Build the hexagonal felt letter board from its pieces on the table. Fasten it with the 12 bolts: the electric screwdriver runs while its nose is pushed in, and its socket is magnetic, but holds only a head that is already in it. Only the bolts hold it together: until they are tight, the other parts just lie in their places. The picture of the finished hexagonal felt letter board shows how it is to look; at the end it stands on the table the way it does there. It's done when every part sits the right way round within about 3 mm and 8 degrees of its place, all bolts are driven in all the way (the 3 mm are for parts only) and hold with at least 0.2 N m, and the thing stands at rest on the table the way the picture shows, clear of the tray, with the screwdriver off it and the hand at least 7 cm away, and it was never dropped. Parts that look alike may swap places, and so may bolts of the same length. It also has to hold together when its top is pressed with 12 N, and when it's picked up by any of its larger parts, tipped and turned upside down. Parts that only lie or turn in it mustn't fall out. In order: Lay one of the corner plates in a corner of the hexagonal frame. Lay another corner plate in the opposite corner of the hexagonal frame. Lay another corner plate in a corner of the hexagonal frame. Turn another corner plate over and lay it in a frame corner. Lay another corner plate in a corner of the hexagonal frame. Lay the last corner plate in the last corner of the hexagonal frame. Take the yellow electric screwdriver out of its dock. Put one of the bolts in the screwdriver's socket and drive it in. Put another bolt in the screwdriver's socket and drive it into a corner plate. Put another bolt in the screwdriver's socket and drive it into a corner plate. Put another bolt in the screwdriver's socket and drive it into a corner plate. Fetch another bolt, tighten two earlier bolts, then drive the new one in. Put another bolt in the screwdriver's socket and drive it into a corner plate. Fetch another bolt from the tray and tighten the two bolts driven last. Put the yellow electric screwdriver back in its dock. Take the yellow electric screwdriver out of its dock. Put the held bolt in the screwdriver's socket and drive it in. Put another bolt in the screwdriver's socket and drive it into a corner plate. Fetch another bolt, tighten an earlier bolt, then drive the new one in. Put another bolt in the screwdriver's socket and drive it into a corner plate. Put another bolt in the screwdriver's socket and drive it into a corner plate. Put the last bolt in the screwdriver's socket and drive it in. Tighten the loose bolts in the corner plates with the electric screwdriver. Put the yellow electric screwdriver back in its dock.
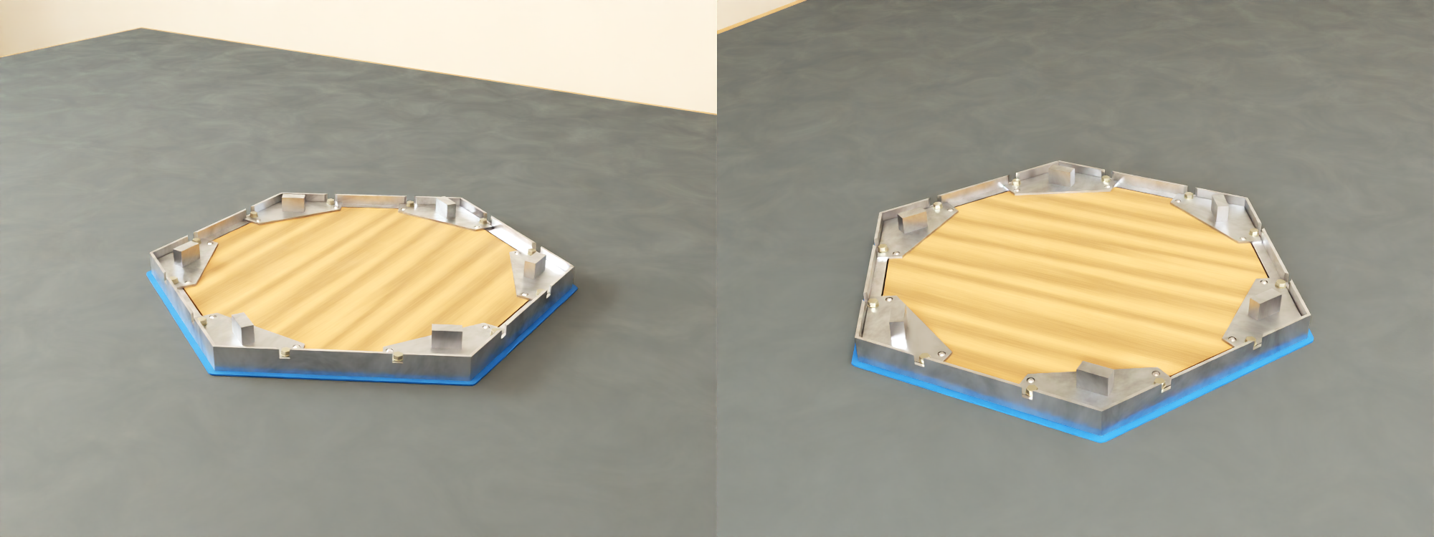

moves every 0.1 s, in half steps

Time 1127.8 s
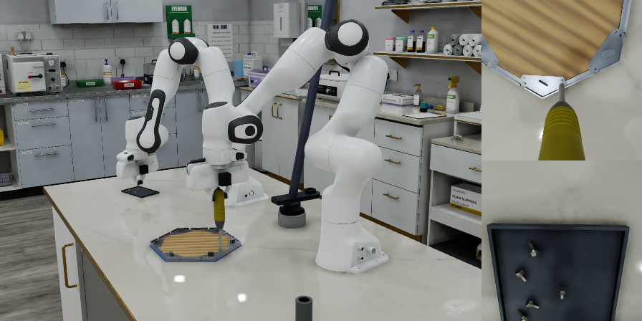C513 R385666853500600501568500573009e448523836 L480628670500600502586500552034e580515682

hold
L502504501
L502500501
L502498501
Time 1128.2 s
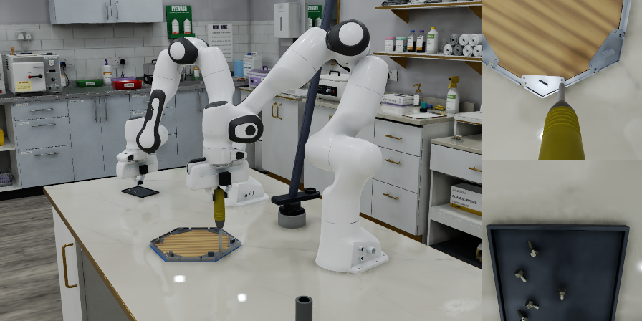C513 R385667853500600500568500573009e448523836 L480628670499600502586500552034e580515682

L502498501
hold
hold
hold
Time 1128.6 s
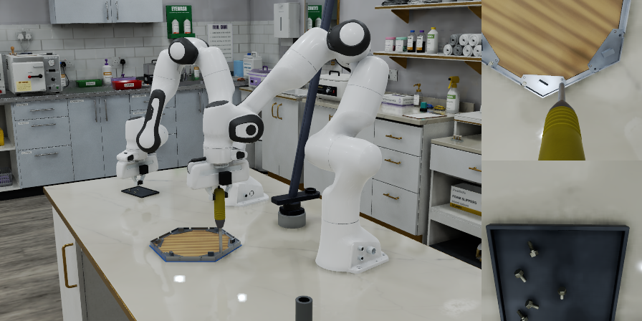C513 R385667853500600500568500573009e448523836 L480628670499600502586500552034e581515682

hold
hold
L500500500
hold
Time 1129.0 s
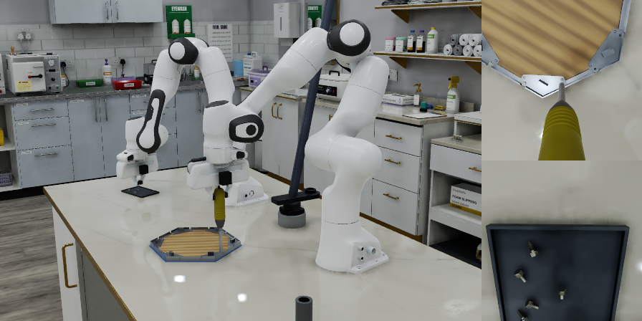C513 R385667853500600500568500573009e448523836 L480628670499600502586500551034e581515682

hold
hold
hold
hold
